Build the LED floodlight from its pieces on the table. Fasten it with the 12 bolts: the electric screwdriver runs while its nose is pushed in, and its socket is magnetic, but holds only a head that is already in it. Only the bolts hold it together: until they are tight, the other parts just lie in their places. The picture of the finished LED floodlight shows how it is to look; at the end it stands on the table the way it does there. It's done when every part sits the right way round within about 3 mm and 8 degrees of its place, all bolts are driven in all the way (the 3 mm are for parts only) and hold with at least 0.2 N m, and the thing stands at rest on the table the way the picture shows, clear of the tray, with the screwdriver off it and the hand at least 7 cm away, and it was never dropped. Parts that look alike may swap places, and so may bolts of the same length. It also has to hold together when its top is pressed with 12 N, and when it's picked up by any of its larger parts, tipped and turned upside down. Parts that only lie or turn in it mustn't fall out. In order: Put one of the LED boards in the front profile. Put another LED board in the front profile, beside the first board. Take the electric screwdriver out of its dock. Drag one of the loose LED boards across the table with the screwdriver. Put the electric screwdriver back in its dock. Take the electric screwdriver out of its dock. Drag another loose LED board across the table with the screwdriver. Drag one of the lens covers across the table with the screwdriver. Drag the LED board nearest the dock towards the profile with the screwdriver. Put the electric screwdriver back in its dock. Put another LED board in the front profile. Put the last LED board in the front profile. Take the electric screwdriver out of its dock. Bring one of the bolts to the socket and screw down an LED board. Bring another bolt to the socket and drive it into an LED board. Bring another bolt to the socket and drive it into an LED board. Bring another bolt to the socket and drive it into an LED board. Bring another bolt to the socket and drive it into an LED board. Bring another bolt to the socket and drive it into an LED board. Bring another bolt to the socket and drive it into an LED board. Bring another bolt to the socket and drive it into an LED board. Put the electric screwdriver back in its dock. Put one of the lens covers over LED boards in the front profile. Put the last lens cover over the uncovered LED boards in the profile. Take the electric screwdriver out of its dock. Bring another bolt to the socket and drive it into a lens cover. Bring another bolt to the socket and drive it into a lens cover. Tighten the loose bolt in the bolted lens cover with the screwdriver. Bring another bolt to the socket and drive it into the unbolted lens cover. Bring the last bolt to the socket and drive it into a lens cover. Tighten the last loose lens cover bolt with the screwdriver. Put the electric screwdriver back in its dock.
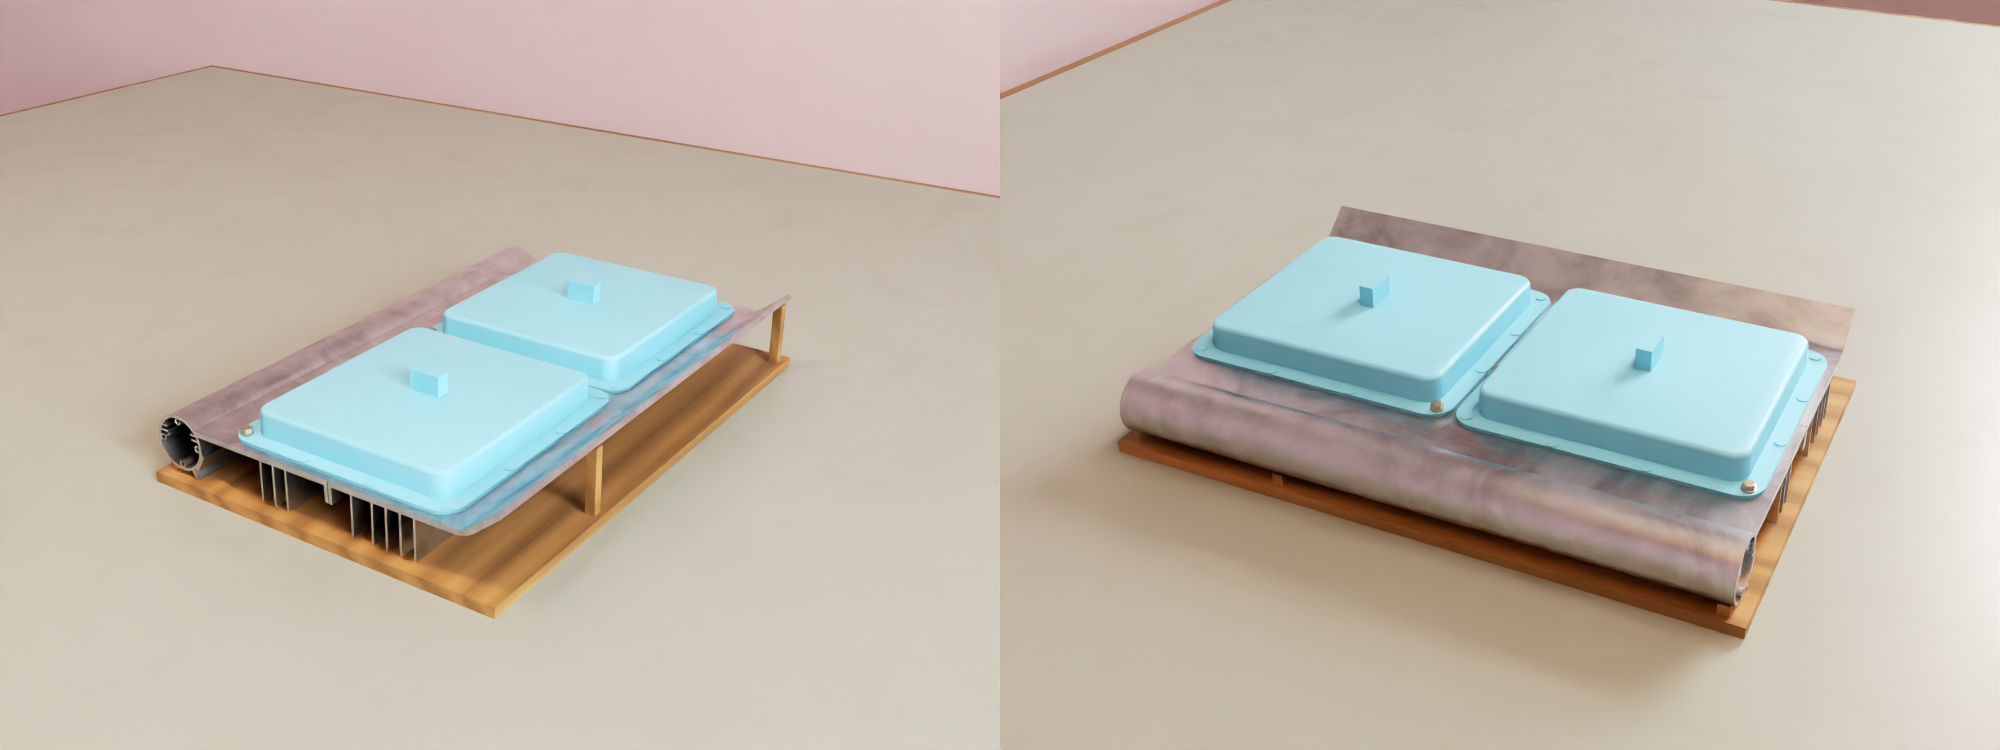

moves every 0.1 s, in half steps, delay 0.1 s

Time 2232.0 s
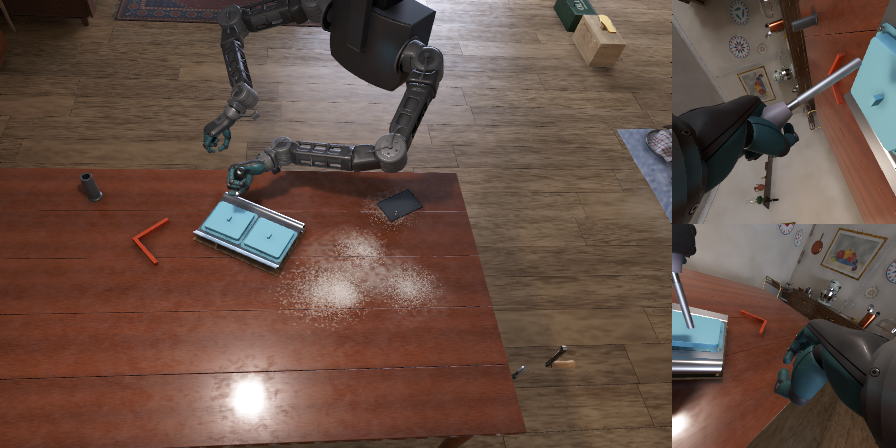C553 R427825557492594468419475447003t517534606i518560608m506543574r490540566e428773674 L452806493481531407596525489000t536439604i519466573m505467572r491470566e573776521

R595524469501524472500 L592520464526484518500
R599522476502526474500 L591522467527484517500m500490485e579508487
R600520482502526478500e529538436 L590524469527482517500
R601518489503528480500 L589528472527482517500
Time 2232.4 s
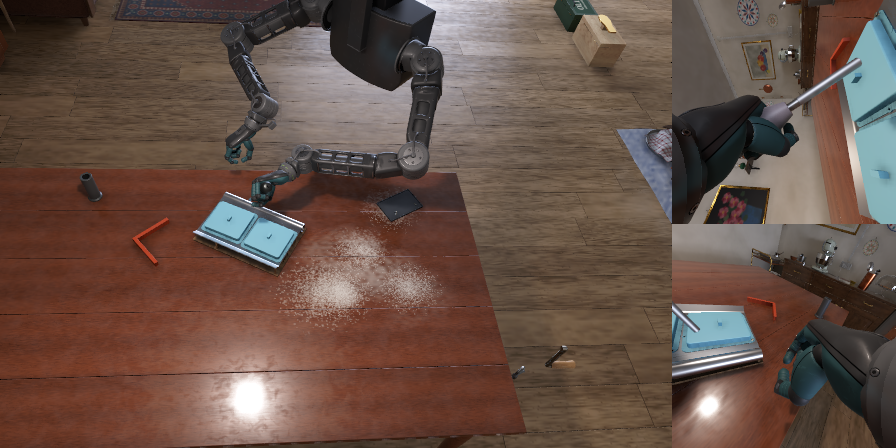C553 R449830552504595468407492464003t517534606i518560608m506543574r490540566e434781660 L472811486487547413592538506000t536439604i519466573m505467572r491470566e590778518

R602514495505528484500 L589530475527482517500
R604510503507528487500e544536435 L590532476528482519500
R602504508507530492500 L589530479528482519500
R597500516506530499500 L588530482526482518500
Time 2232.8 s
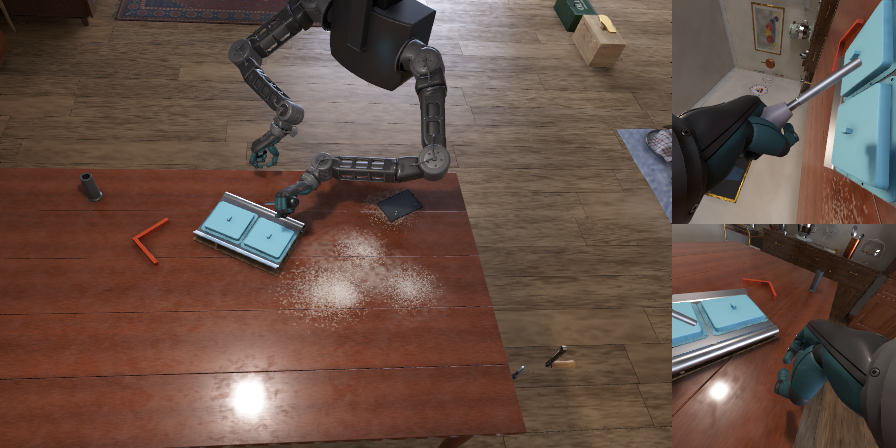C553 R471832553507595470401503485003t517534606i518560608m506543574r490540566e443789647 L491818481490562422584547527000t536439604i519466573m505467572r491470566e607779519

R588498520505528502500 L583530485526484518500
R570496519503522505500e542518452 L566526487521488514500e552486504
R549496515503516505500e522494456 L543516491515490510500
R522496506502508504500 L519504494
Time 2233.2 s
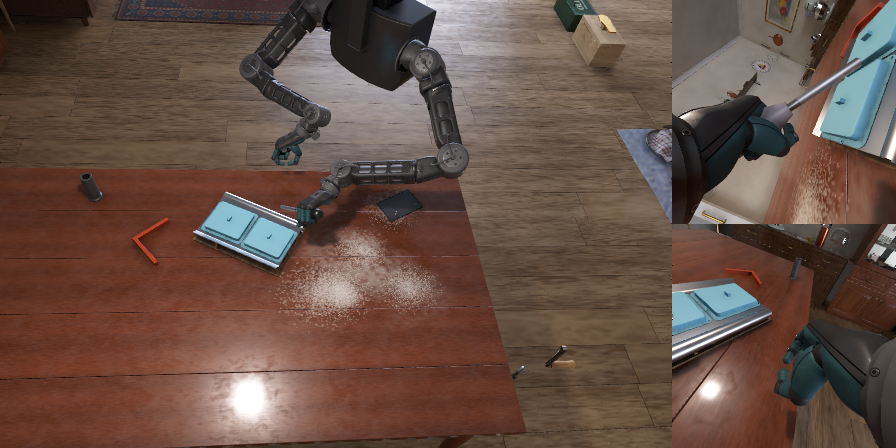C553 R487831557500596472400501503003t517534606i518560608m506543574r490540566e452793637 L506824479490572431575551542000t536439604i519466573m505467572r491470566e618777520

Lr498489488
L499500503502500499500
R499500498500500500500 L498500501
hold
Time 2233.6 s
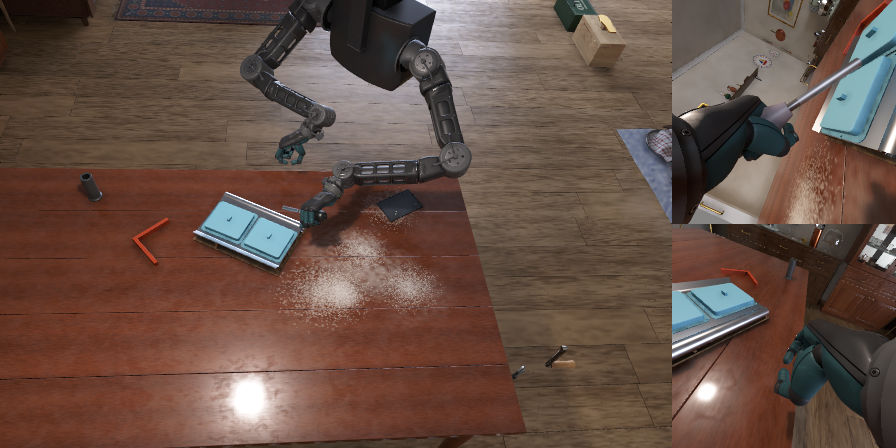C553 R487831557499596472400500504003t517534606i518560608m506543574r490540566e452793636 L507825479490573432575550543000t536439604i519466573m505467572r491470566e619777521

Lm501490485
Lr499489489
hold
B500500505
B500500514
Lr500489489 B500500523
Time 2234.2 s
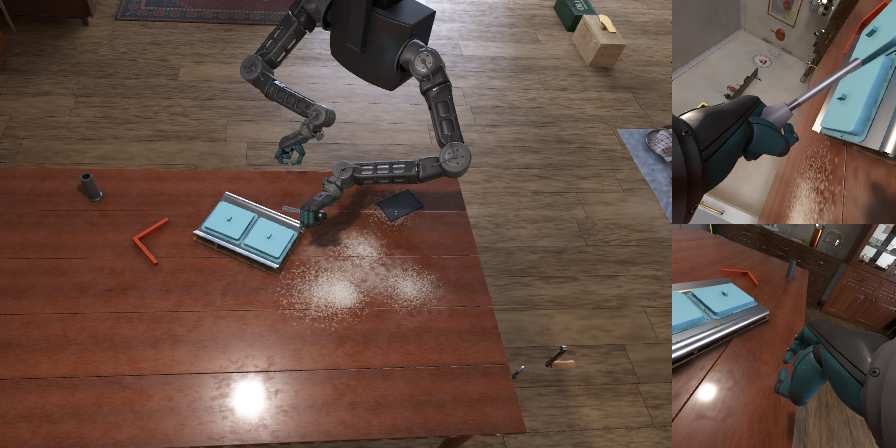C553 R487831556499596472400500503003t517534606i518560608m506543574r490540566e453793635 L507825478490573432575550543000t536439604i519466573m506467572r491470566e619777521

B500500532
R500500500 Lm500490485 B500500540
B500500548
B500500555
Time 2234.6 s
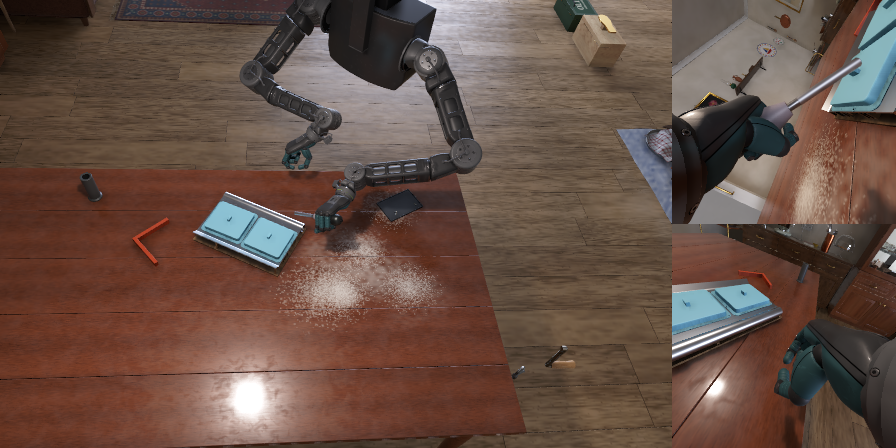C553 R495831550502596472400500494003t517534606i518560608m506543574r490540566e453793626 L522825474496573431571550550000t536439604i519466573m506467572r491470566e630777527

B500500562
B500500568
B500500573
B500500576
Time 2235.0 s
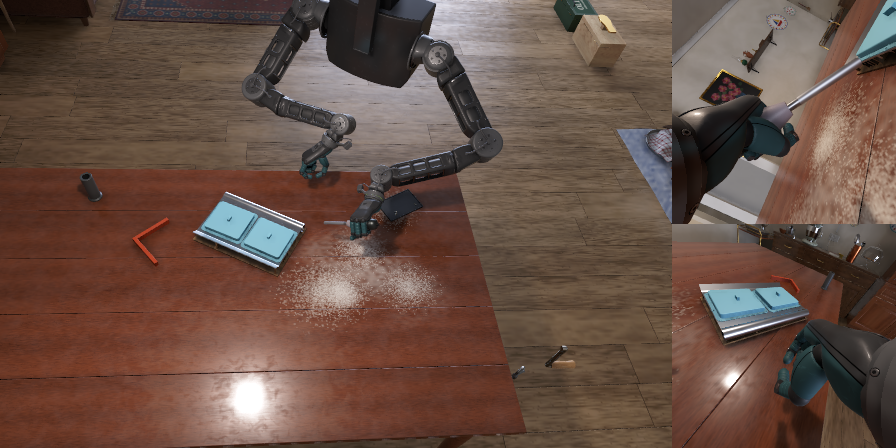C553 R515831539507596473404500474003t517534606i518560608m506543574r490540566e460793601 L557825471511573432559550563000t536439604i519466573m506467572r491470566e655777547

B500500579
B500500581
Lr499489489 B500500583
Lm499490485 B500500582
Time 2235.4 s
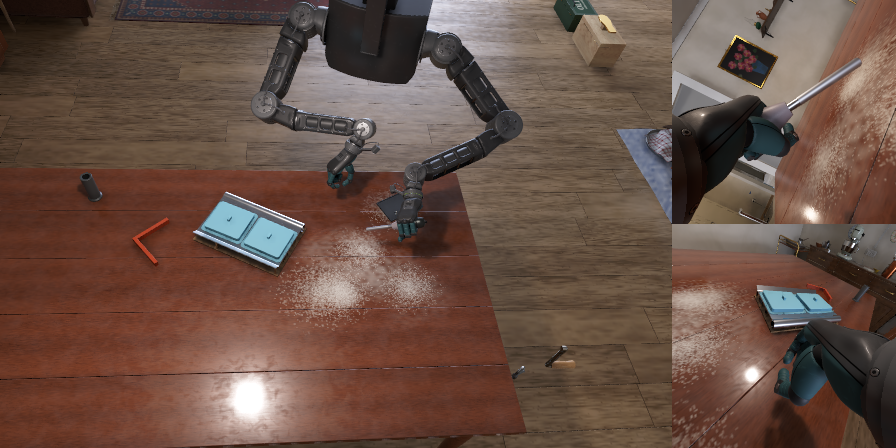C553 R541831532513596476413500451003t517534606i518560608m506543574r490540566e472793579 L598825476526573437542551575000t536439604i519466573m506467572r491470566e674777573

B500500581
B500500579
B500500576
B500500571
